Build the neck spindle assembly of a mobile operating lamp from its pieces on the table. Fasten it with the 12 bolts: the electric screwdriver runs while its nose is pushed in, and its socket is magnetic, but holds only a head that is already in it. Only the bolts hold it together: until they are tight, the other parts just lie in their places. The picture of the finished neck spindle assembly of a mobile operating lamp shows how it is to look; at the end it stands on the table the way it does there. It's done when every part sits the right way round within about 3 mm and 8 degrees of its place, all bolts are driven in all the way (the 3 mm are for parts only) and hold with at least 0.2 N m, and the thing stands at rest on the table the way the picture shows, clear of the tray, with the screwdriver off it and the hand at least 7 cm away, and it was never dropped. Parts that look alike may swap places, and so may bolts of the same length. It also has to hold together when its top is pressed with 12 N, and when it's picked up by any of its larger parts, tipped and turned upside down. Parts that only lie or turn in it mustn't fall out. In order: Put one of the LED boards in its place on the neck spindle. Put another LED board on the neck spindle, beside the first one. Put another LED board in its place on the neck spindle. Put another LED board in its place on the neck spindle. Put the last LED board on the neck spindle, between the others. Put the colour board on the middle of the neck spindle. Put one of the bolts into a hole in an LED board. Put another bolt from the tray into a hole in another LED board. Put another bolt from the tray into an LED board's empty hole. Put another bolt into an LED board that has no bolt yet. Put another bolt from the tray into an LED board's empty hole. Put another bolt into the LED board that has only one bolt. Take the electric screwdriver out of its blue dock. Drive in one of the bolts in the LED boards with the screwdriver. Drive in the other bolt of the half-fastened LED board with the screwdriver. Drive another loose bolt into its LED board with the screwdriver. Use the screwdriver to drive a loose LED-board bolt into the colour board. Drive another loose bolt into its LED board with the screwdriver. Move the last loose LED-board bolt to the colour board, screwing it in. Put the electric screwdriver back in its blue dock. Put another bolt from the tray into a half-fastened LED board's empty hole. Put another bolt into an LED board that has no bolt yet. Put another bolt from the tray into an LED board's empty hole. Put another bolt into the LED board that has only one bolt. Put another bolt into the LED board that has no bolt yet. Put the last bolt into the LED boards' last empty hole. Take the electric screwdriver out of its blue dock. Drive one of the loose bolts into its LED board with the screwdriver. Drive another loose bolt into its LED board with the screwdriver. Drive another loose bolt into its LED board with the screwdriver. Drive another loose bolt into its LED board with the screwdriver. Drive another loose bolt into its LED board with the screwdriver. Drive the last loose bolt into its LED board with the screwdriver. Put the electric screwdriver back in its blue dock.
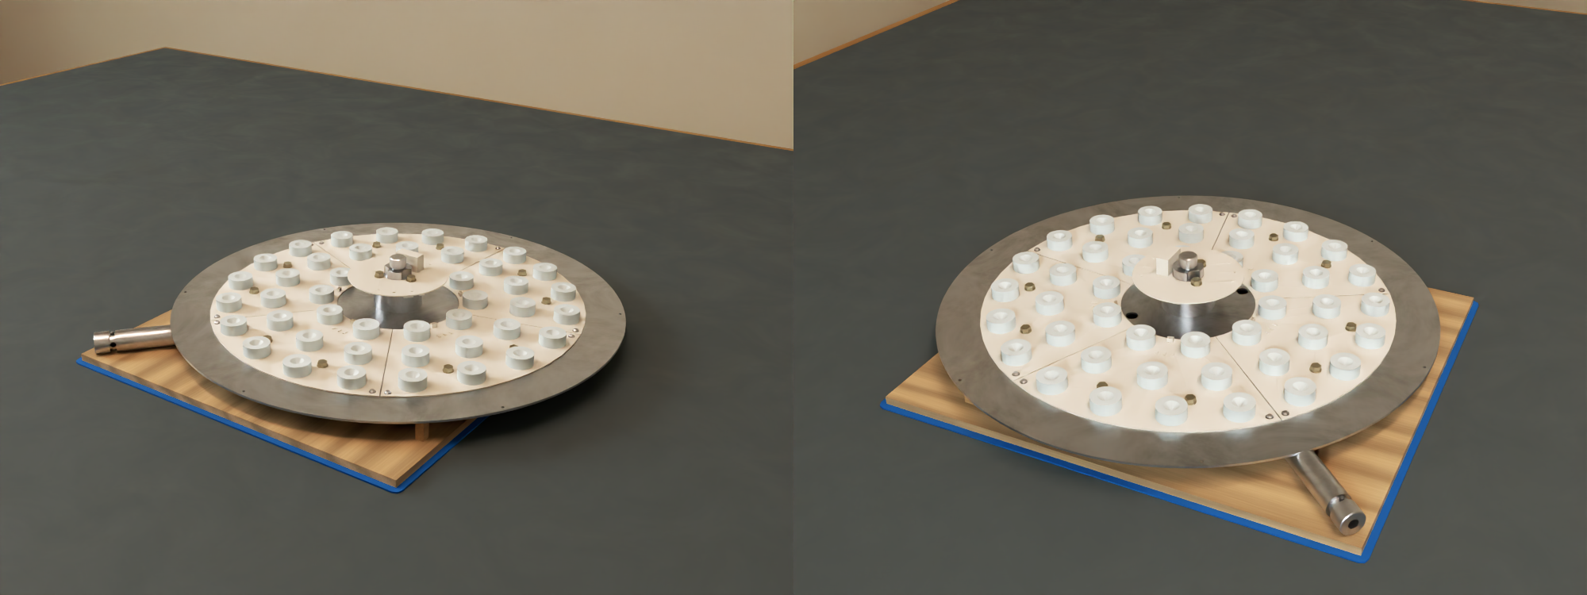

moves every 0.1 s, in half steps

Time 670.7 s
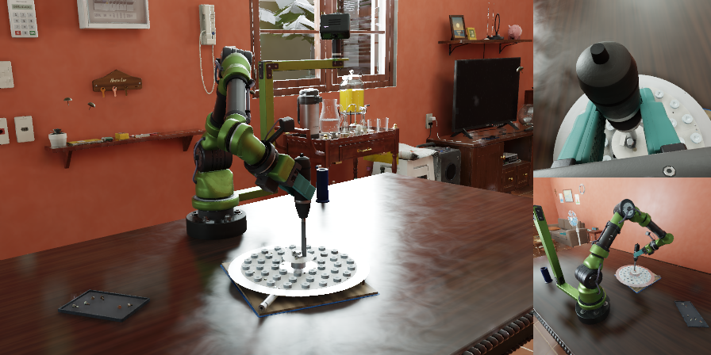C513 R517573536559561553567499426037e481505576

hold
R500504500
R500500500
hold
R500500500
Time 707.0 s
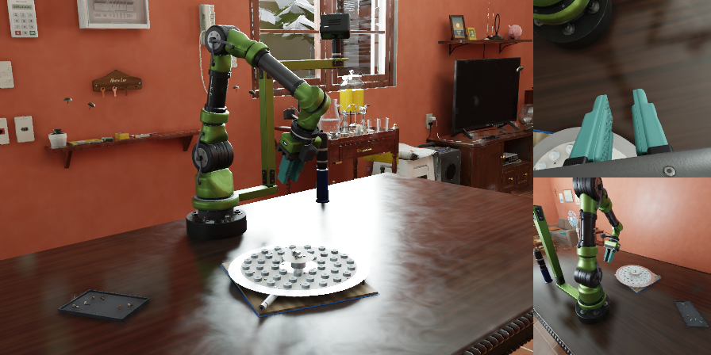C513 R510578590471588537581502559024e472489610

R437520418491500493500
R435518421491500493500
R432518421489500494500
R432518421489500494500
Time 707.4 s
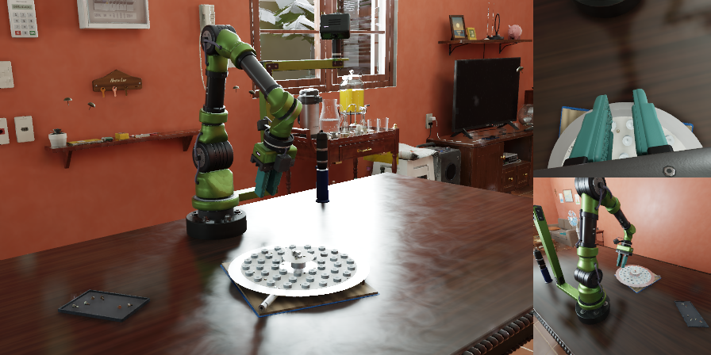C513 R493583570477592530581502559024e469489608

R433518424489500494500
R431516426488500493500
R428518423489502494500
R425522423489502494500
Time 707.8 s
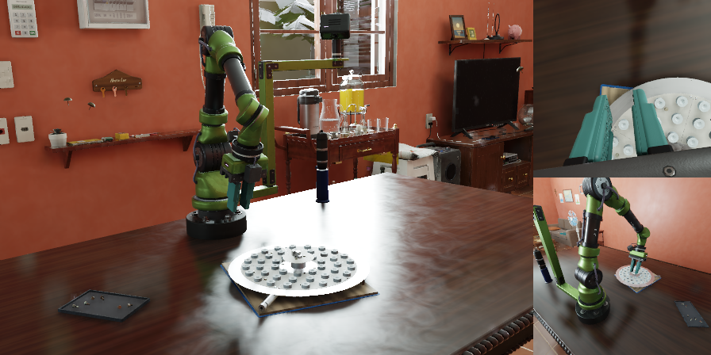C513 R480586556481595524582502558024e468490604

R427526425489500494500
R428526426489500494500
R427526428489500494500
R425524431489502491500
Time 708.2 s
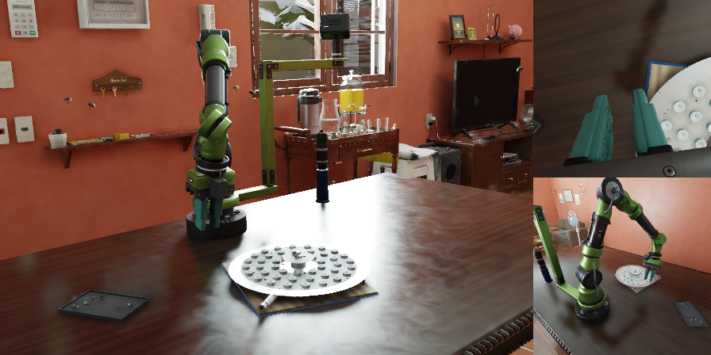C513 R461593538486598516582502557024e468493594

R422526434489502491500
R420528437489500494500
R422528441489500494500
R422528444488502493500
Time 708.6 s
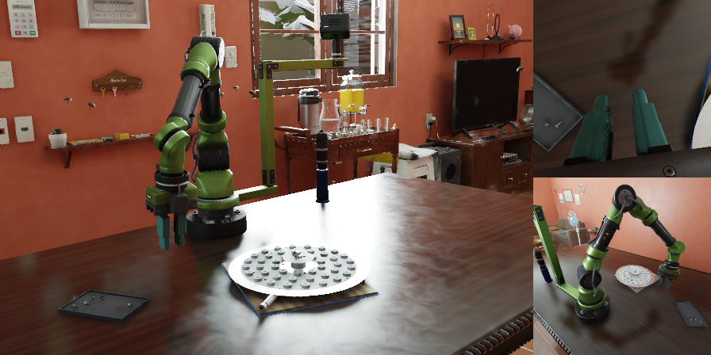C513 R443599524492599509583502556024e464497583

R421530445489502491500
R419532444491500493500
R418536443489500494500
R419540444488502493500
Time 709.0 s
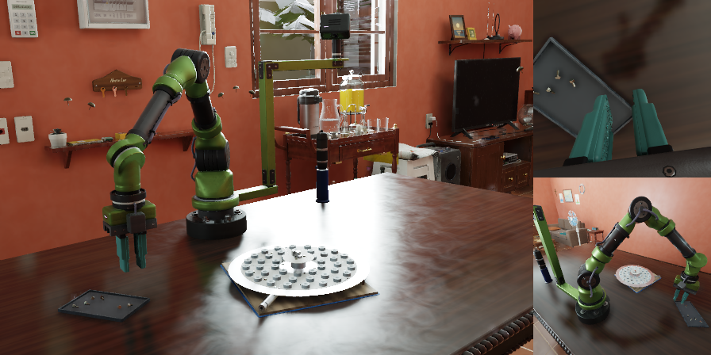C513 R425606512497600502583501556024e455505572

R428540456491502493500
R441538469492500494500
R461534482
R479528491496500499500
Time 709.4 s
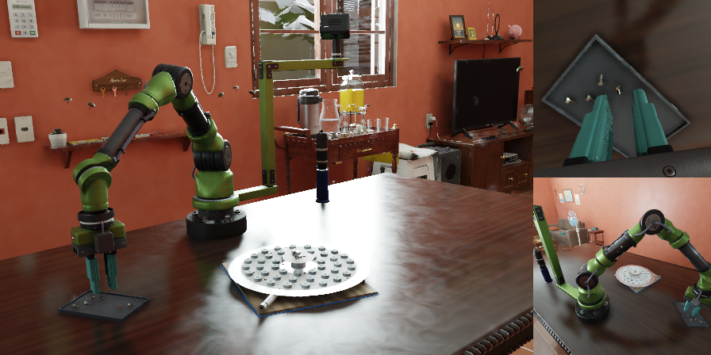C513 R413614506501600497583501555024e445513564

R494516495
hold
hold
hold
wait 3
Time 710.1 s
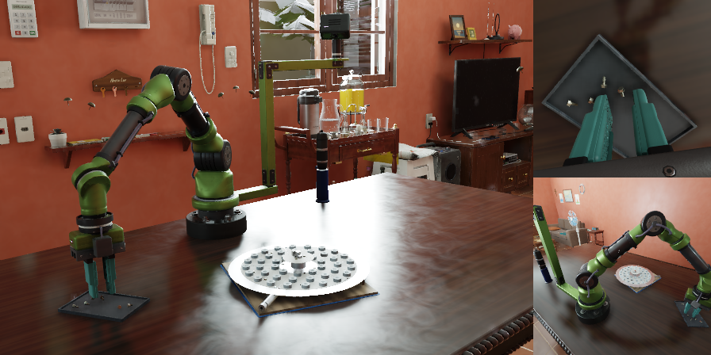C513 R413615506501600496583501555024e445514564

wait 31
R500500500501500498487
R501504498501502498500
R501506498
R503506500
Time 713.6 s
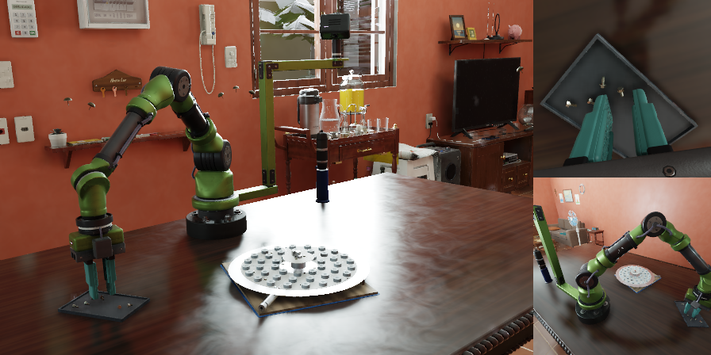C513 R413616506502600497584500554017e444514563

R501506498
R501508498
R500508500
R500508500
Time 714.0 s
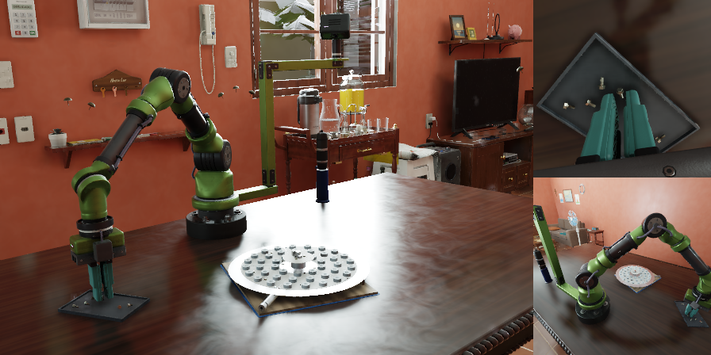C513 R413617506502600497584500555011e444515563

R500508500
R500506500
R499504502
R500504500
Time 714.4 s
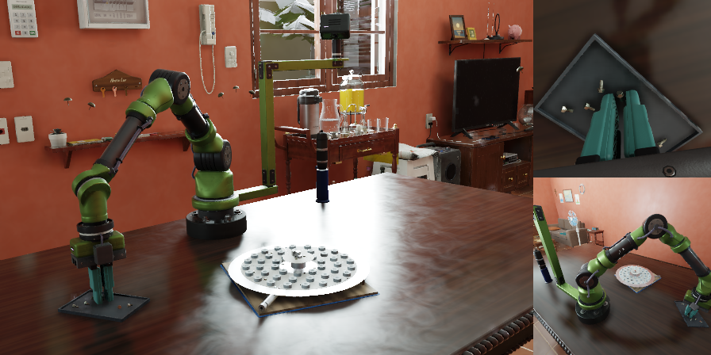C513 R413619506502600497584500554011e444516562

hold
R501502498500500500489
hold
hold
hold
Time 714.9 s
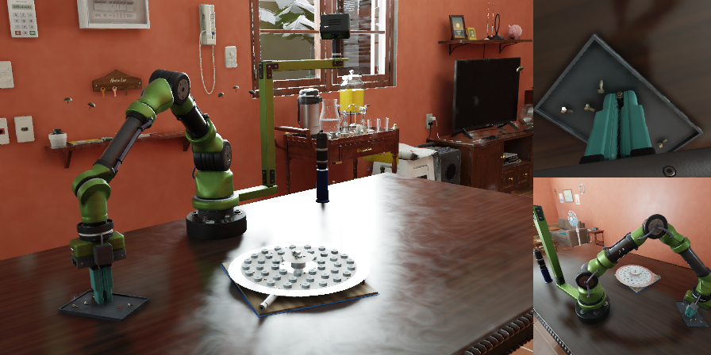C513 R413619506502600497584500554006e444516562

hold
hold
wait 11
R504500495
R514498488
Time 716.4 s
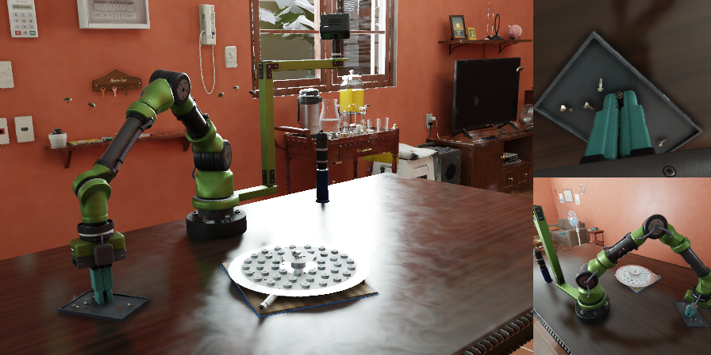C513 R414619505502600497584500554006e444516562

R522496482
R519498482
R514500486
R508502493
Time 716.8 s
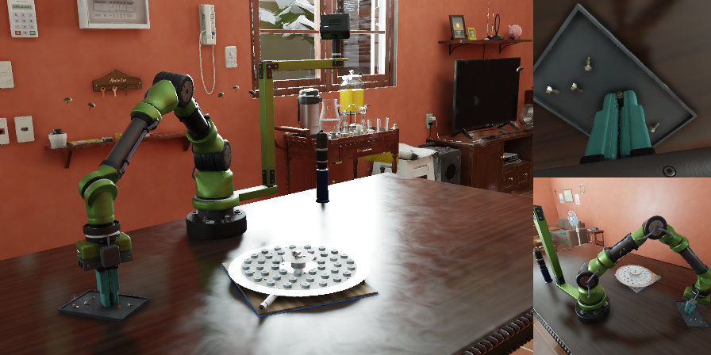C513 R418619502502600497584500555006e446517560

hold
R500502500
R500502500500500500515
R500500500500500500504
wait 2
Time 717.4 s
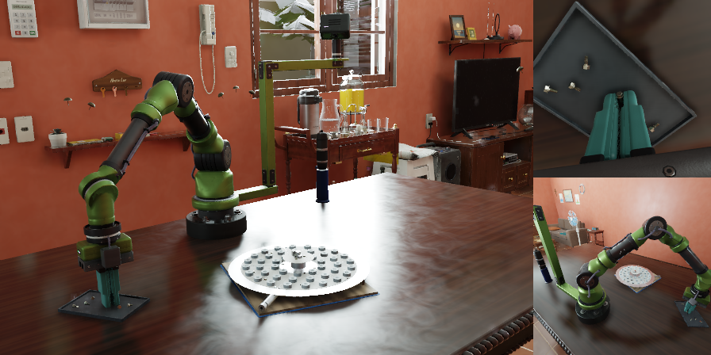C513 R418619502502600497584500554011e446517560

hold
hold
hold
hold
R500496500500500500514
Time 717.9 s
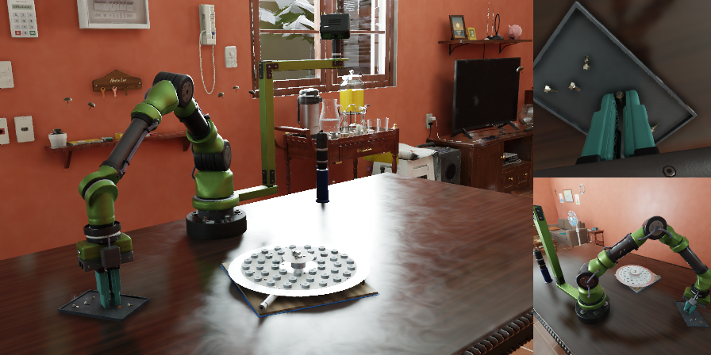C513 R418619502502600497584500554010e446517560

R499488502
R495484506497500498500
R489486517492500494500
R487492523491500493500
